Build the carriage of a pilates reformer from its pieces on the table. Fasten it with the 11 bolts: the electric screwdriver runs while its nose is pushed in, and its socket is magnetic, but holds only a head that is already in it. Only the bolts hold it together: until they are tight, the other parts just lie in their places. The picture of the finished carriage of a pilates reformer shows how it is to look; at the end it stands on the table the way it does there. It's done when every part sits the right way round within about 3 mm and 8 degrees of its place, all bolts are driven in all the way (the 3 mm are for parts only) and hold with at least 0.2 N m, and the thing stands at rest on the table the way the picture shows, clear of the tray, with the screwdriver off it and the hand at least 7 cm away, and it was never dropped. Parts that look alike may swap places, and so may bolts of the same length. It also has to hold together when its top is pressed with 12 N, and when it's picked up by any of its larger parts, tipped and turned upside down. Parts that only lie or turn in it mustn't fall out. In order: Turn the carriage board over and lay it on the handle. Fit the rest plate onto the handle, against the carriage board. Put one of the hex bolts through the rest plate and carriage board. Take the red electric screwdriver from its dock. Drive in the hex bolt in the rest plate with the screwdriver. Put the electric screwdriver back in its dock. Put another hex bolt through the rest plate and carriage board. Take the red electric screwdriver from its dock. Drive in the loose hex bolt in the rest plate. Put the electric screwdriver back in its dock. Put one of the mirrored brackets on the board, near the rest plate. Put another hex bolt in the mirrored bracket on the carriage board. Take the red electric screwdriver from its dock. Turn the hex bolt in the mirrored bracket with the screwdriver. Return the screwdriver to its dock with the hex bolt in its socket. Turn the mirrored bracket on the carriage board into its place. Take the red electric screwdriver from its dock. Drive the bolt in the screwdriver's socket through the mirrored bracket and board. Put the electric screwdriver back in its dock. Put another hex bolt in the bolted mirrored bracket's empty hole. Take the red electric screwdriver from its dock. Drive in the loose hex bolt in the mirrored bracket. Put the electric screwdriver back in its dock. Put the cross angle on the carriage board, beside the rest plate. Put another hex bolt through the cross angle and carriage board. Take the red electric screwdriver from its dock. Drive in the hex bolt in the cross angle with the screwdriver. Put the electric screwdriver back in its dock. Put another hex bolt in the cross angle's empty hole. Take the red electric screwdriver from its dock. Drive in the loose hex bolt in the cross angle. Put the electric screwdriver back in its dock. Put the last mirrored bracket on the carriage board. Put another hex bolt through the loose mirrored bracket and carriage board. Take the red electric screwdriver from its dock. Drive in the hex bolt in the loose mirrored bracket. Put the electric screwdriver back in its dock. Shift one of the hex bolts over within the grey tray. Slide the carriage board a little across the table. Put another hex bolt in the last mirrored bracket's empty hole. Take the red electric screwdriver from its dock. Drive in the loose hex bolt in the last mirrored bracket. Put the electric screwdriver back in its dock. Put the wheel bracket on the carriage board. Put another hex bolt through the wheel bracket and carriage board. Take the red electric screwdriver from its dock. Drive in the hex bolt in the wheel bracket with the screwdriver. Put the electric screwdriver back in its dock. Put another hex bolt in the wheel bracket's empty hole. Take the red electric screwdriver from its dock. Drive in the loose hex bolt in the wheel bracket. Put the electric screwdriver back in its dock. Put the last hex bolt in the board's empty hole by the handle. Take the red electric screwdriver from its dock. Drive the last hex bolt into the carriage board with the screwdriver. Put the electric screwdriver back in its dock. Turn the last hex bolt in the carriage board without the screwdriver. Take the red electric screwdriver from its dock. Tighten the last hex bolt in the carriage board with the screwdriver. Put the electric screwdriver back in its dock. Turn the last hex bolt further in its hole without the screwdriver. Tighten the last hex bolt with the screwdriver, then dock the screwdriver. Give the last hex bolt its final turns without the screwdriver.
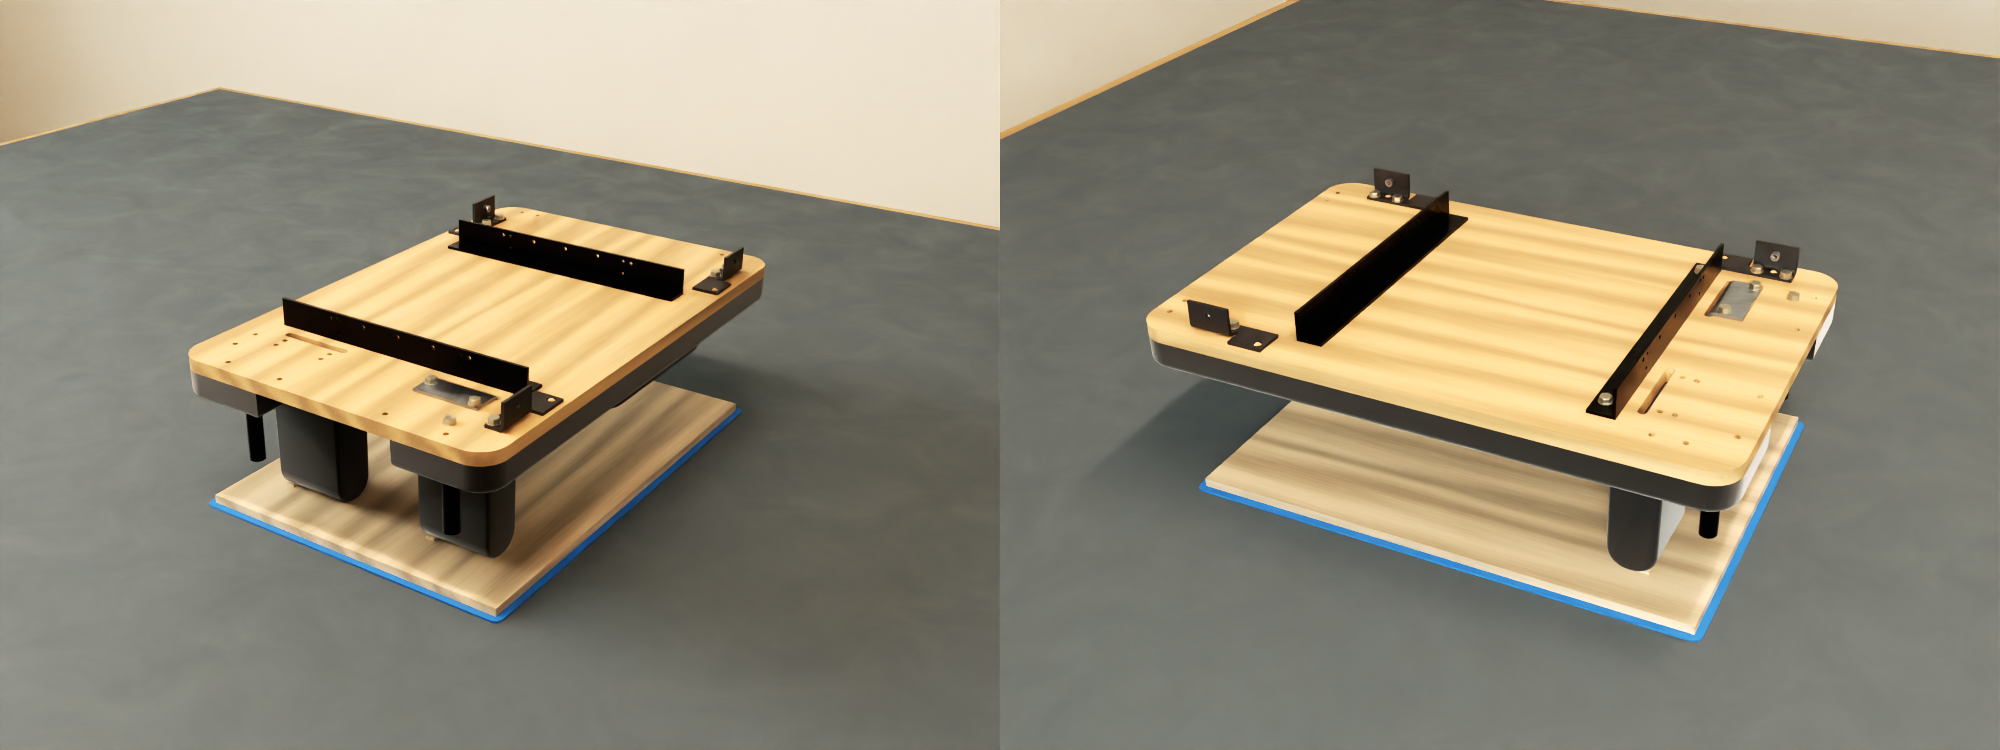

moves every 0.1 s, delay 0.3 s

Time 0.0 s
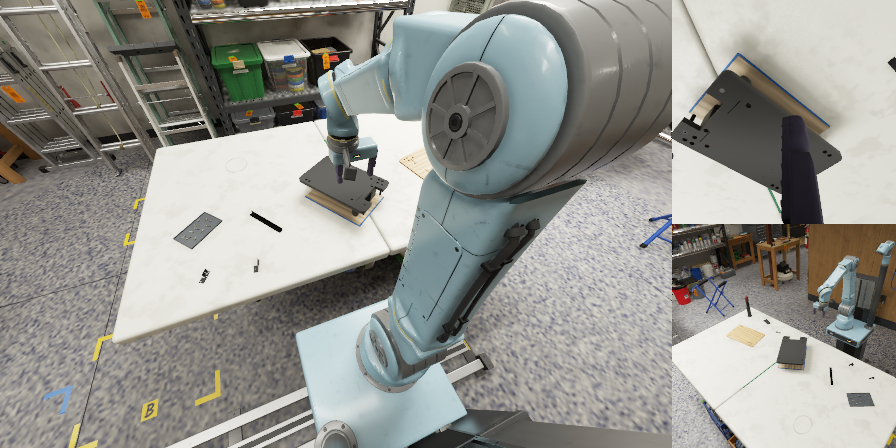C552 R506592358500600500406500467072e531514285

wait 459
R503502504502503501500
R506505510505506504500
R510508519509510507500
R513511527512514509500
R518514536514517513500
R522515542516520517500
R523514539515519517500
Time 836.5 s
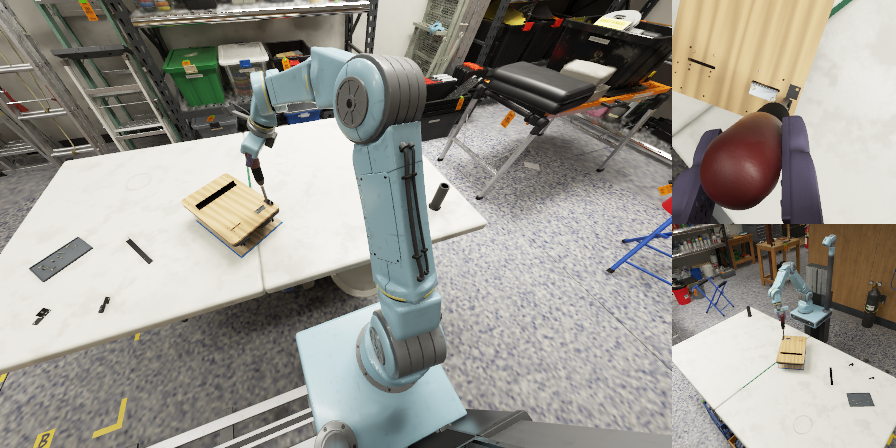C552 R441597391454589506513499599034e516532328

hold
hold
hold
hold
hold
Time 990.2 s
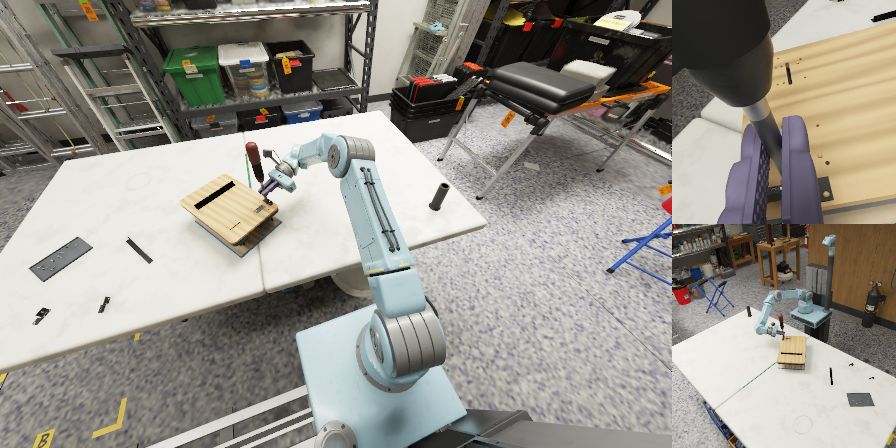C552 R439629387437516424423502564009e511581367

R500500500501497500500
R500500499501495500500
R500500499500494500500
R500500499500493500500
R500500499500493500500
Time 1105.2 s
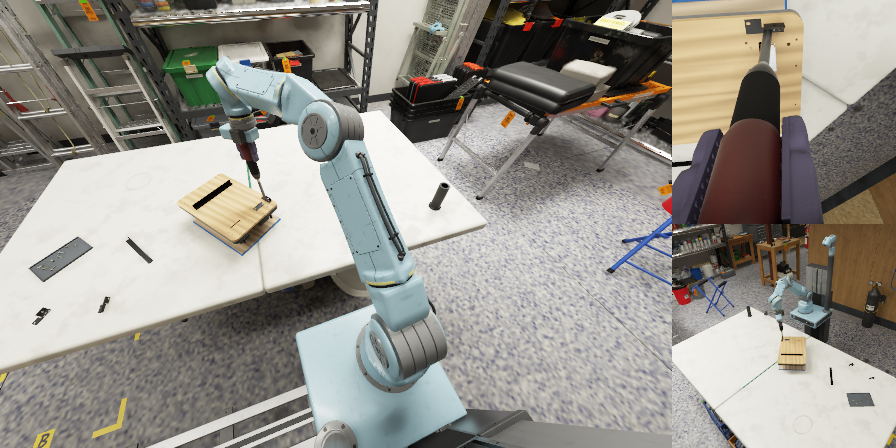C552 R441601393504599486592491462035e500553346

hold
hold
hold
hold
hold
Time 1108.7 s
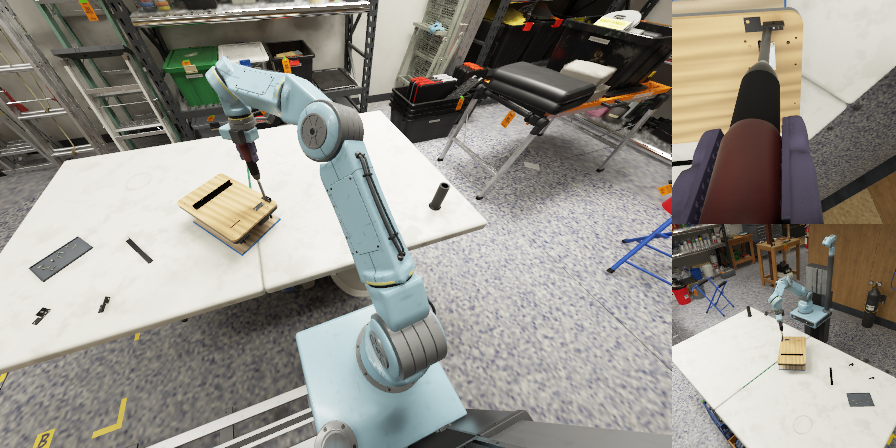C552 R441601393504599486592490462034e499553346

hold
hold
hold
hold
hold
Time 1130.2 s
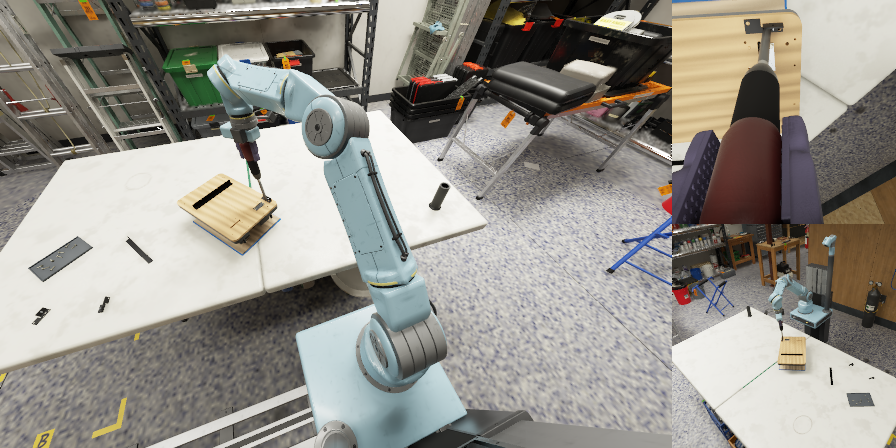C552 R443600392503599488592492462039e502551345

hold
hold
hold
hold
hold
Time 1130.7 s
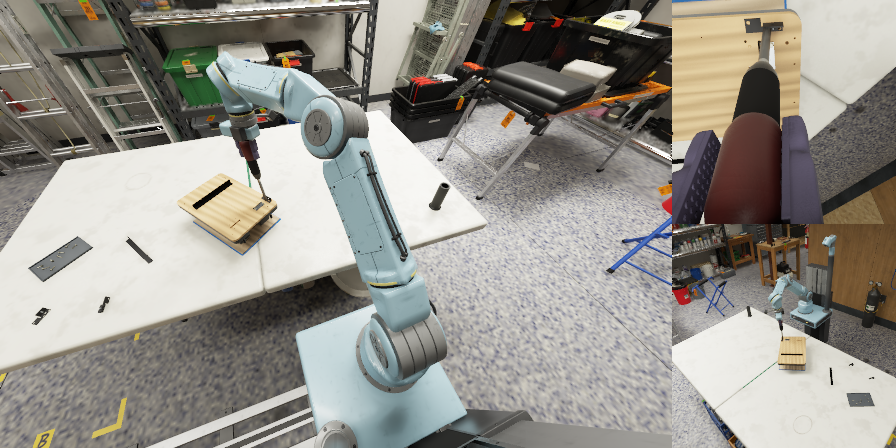C552 R442599393503599488592492462039e502551345

hold
hold
hold
hold
hold
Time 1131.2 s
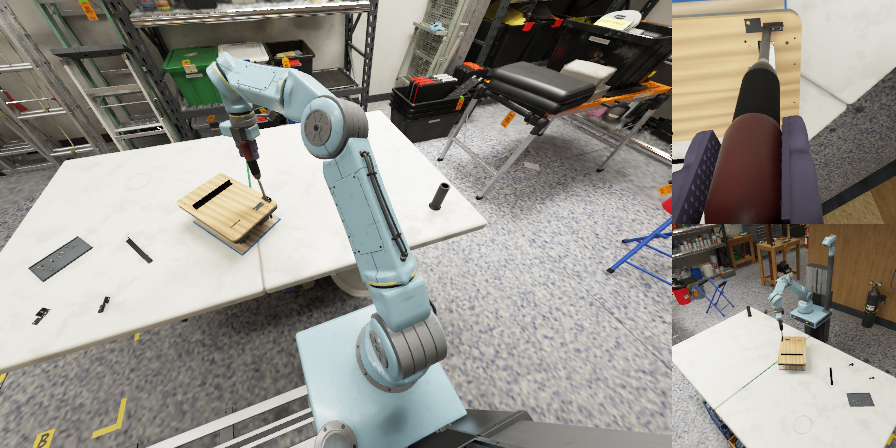C552 R442599393503599488592492462039e501551345

hold
hold
hold
hold
hold
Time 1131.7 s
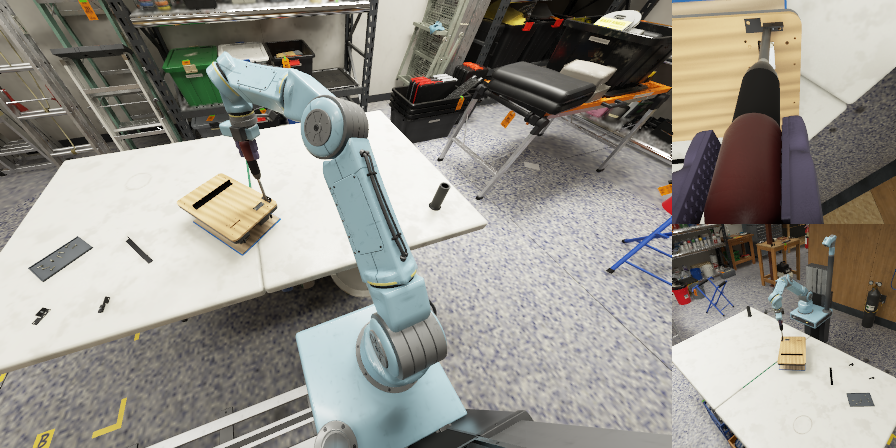C552 R442599393503599488592492462039e501551345

hold
hold
hold
hold
hold
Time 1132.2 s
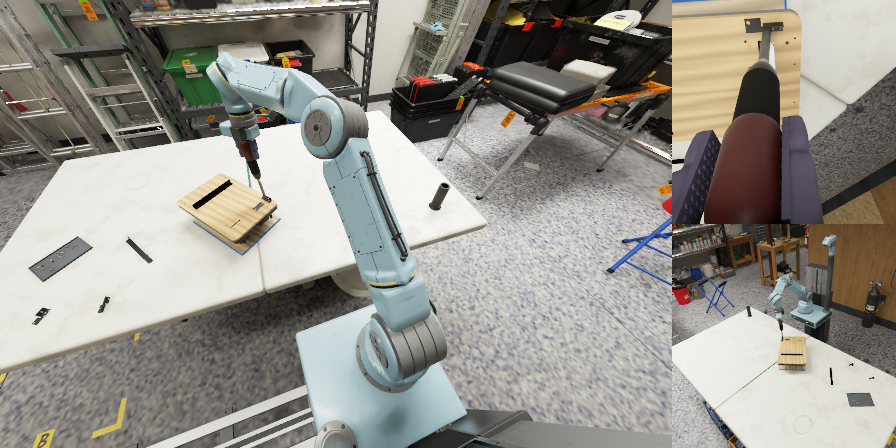C552 R442599393503599488592492462039e502551345

hold
hold
hold
hold
hold
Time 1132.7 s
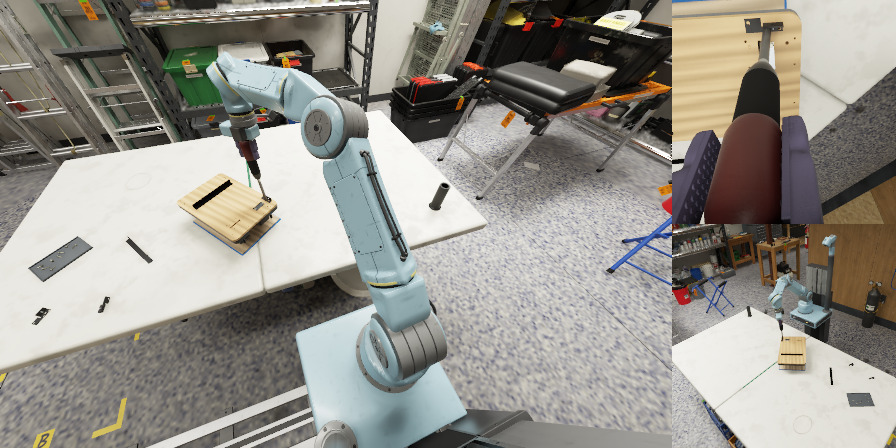C552 R442599393503599488592492462039e502551345

hold
hold
hold
hold
hold
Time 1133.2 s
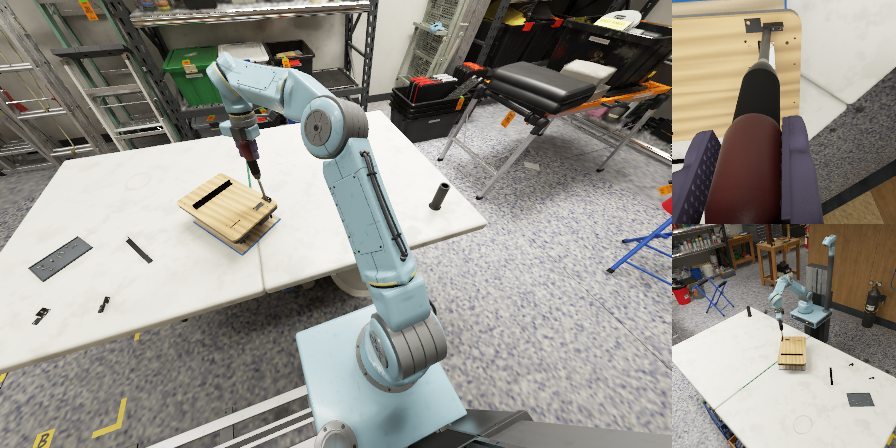C552 R442599393503599488592492462039e502551345

hold
hold
hold
hold
hold
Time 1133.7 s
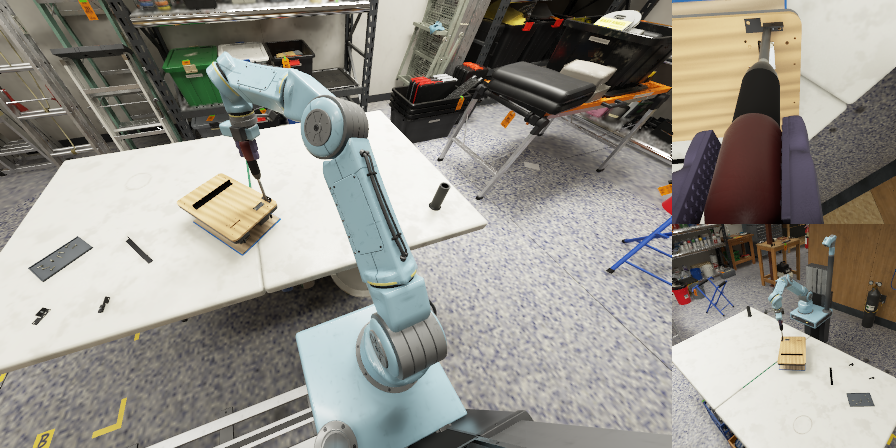C552 R442599393503599488592492462039e501551345

hold
hold
hold
hold
hold
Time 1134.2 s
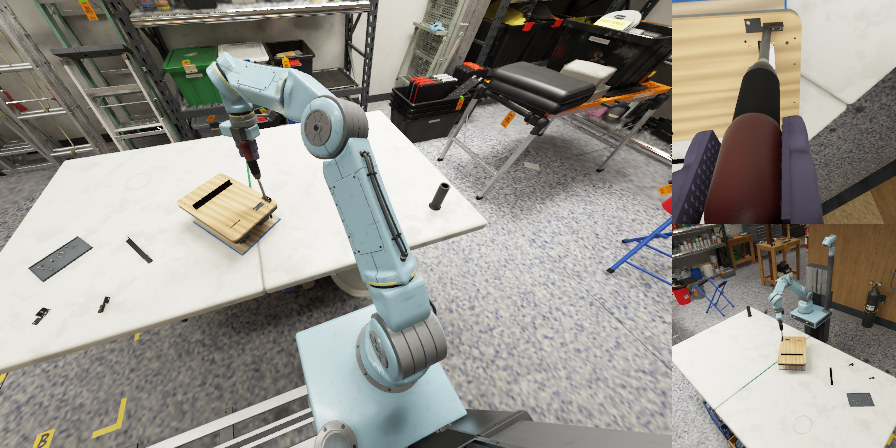C552 R442599393503599488592492462039e501551345

hold
hold
hold
hold
hold
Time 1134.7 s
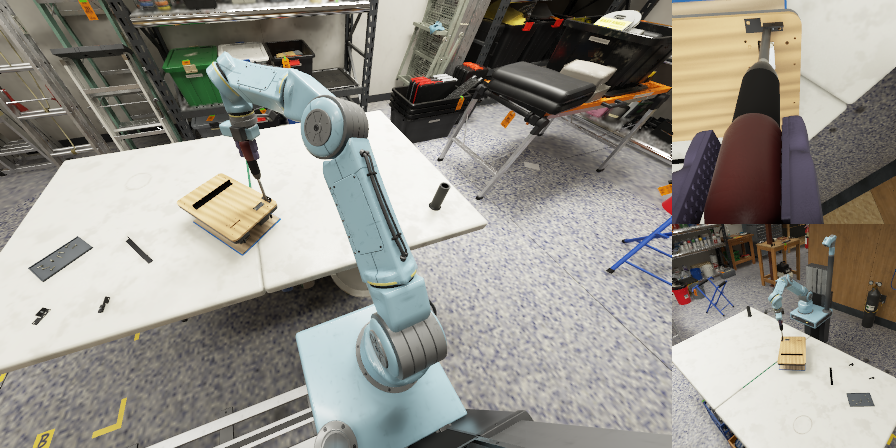C552 R442599393503599488592492462039e502551345

hold
hold
hold
hold
R500500501
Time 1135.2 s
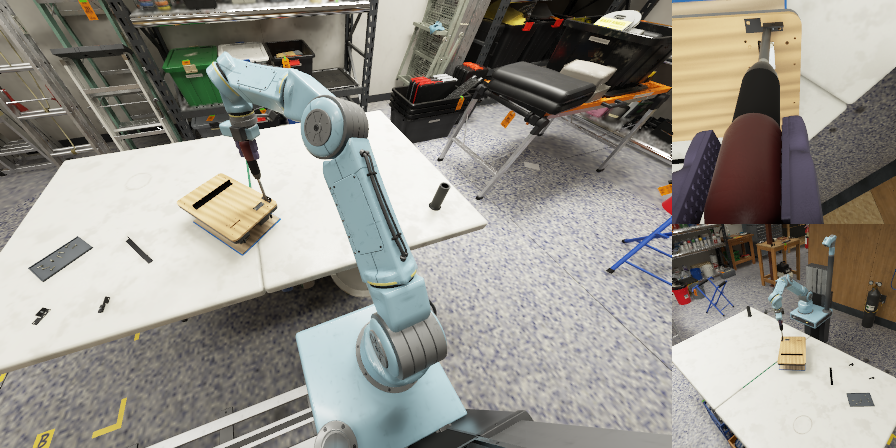C552 R442599393503599488592492462039e502551345

R499500501500500500487
hold
hold
hold
hold
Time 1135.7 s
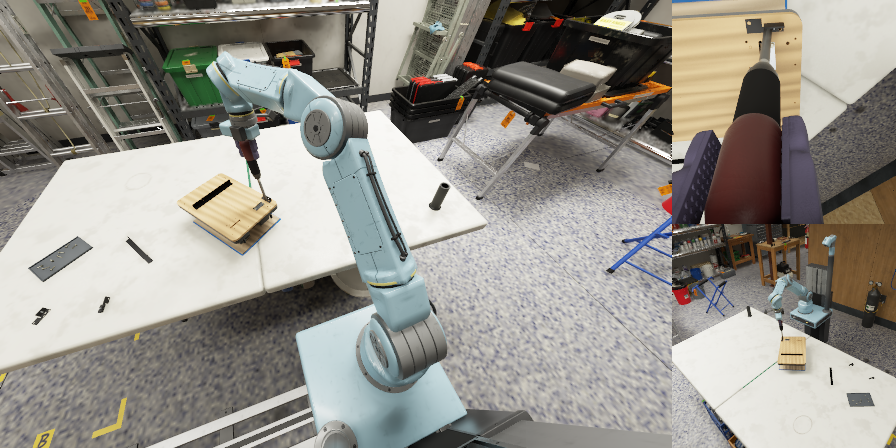C552 R442599393503599488592492462039e501551345

hold
hold
hold
hold
hold
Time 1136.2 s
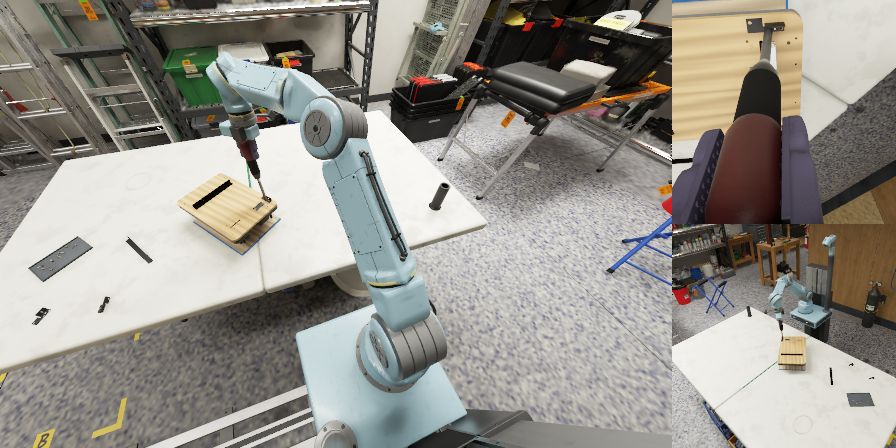C552 R442599393503599488592492462034e501551345

hold
hold
hold
hold
hold
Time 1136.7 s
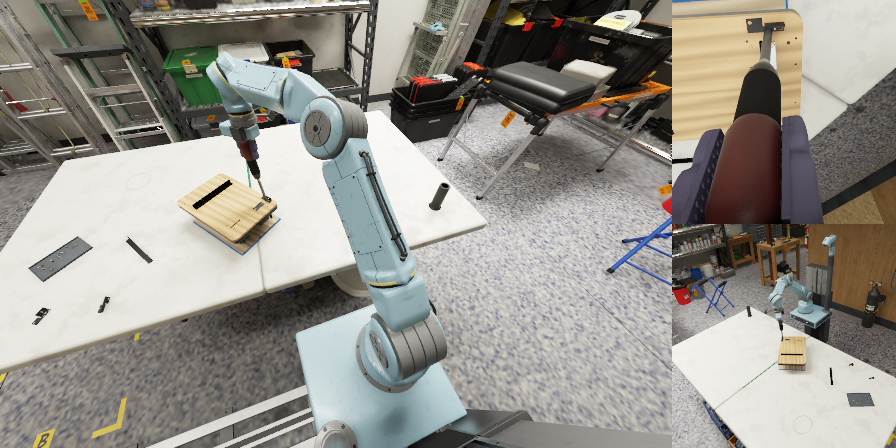C552 R442599393503599488592492462034e501551345

hold
hold
hold
hold
hold
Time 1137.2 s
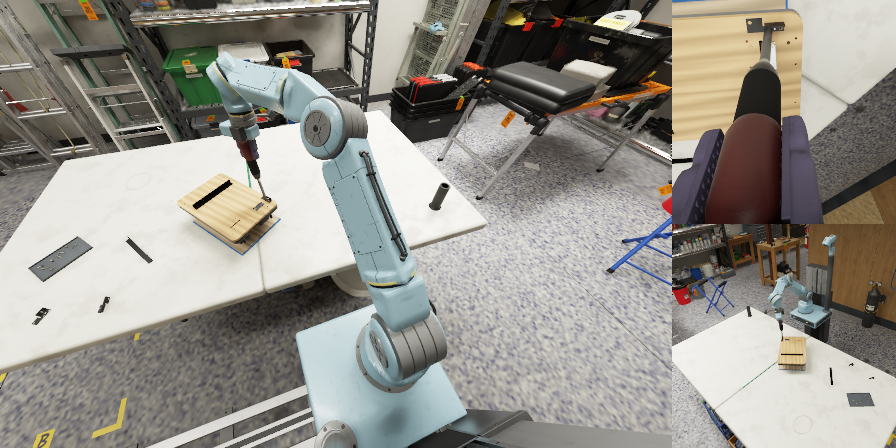C552 R442599393503599488592492462034e501551345

hold
hold
hold
hold
hold
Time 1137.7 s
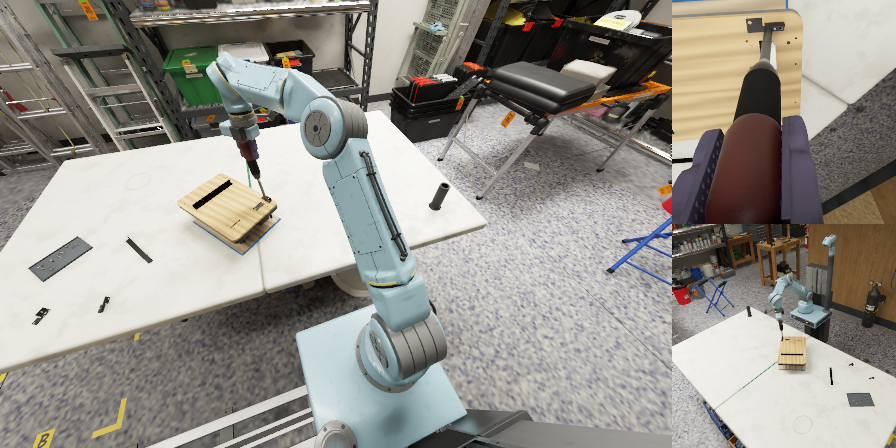C552 R442599393503599488592492462034e501551345

hold
hold
hold
hold
hold
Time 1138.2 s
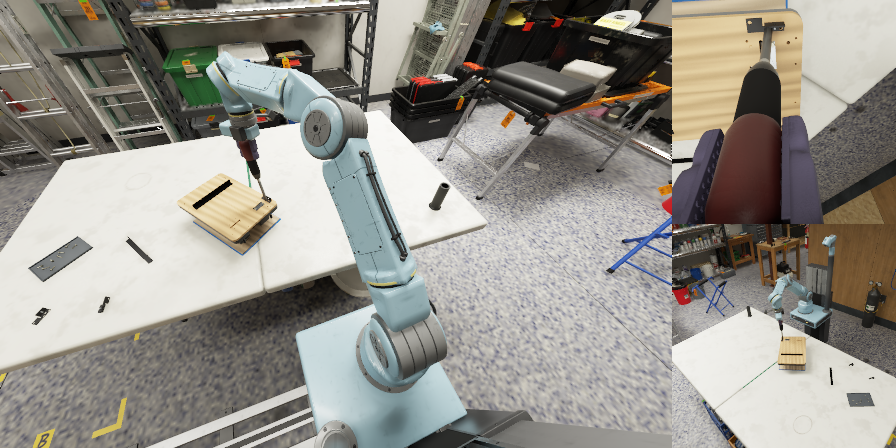C552 R442599393503599488592492462034e501551345

hold
hold
hold
hold
hold
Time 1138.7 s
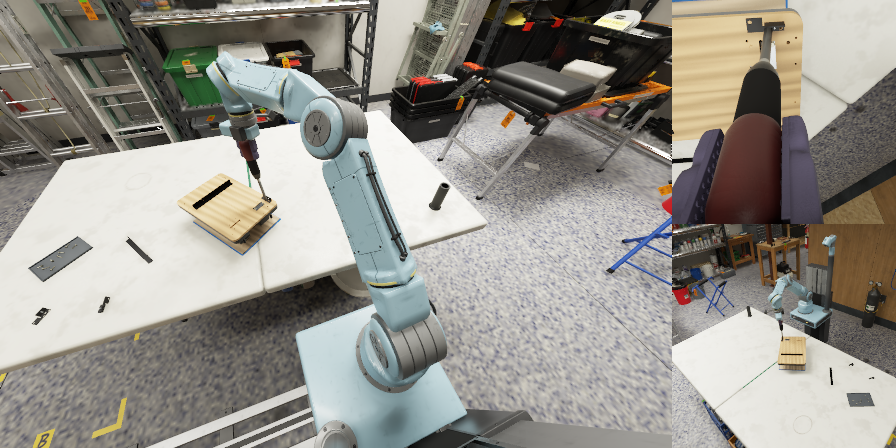C552 R442599393503599487592492462034e501551345

hold
hold
hold
hold
hold
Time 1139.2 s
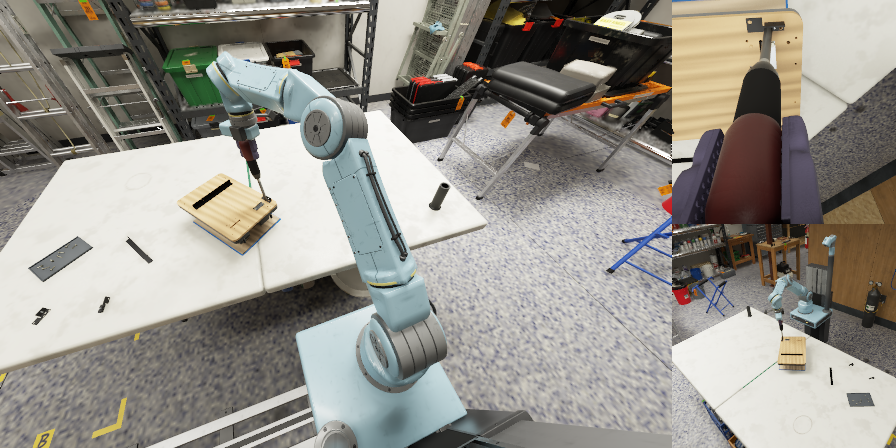C552 R442599393503599487592492462034e501551345

R500500500500500500490
hold
R500500500
hold
hold
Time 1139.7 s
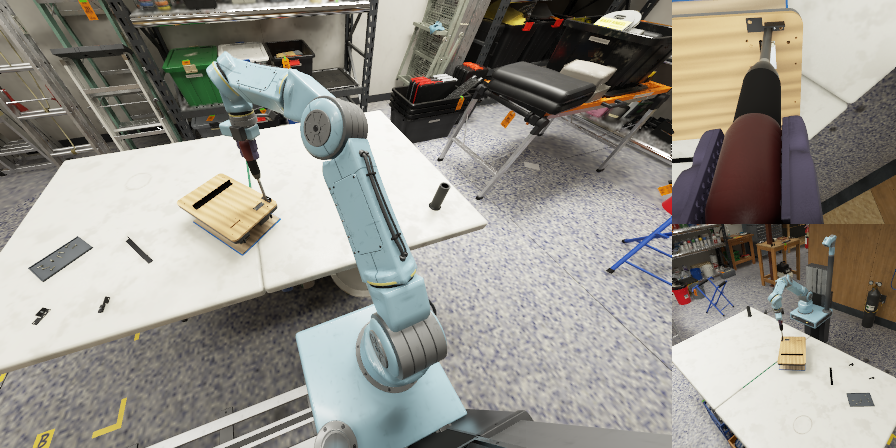C552 R442599393503599487592492462034e501551345

hold
hold
hold
hold
hold
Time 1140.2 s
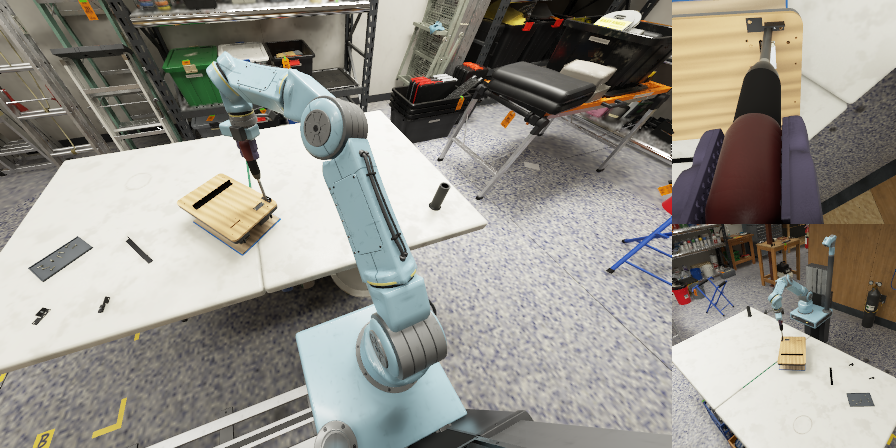C552 R442599393503599487592492462034e501551345

hold
hold
hold
hold
hold
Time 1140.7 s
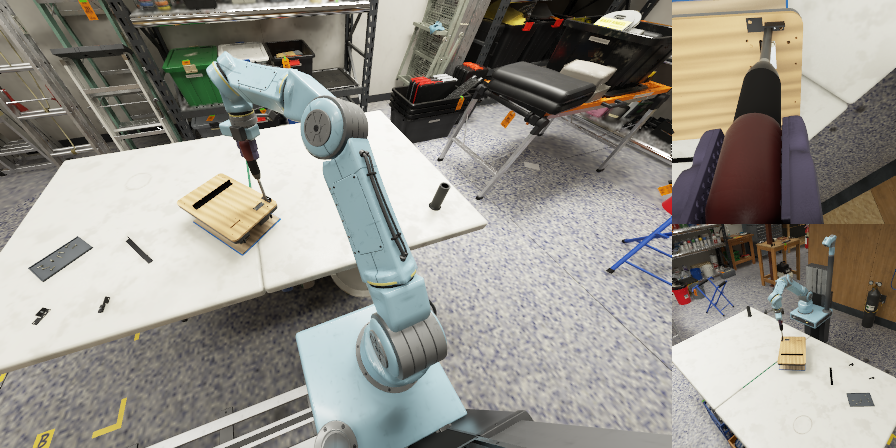C552 R442599393503599487592493462034e501551345

hold
hold
hold
hold
hold
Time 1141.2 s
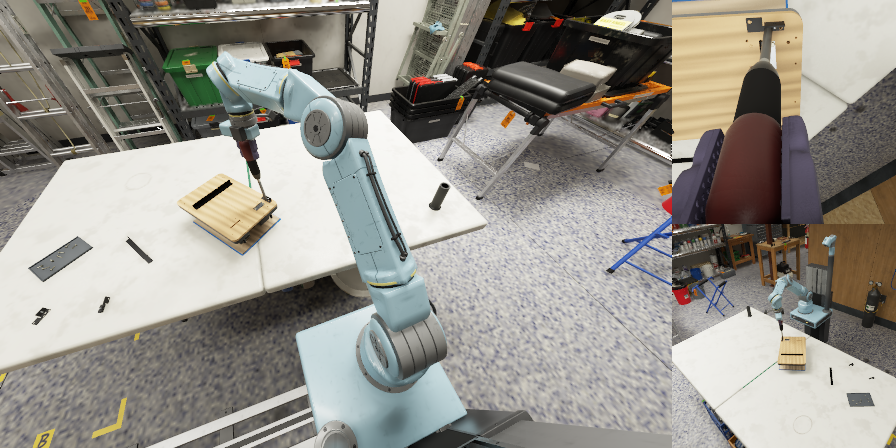C552 R442599393503599487592492462034e501551345

hold
hold
hold
hold
hold
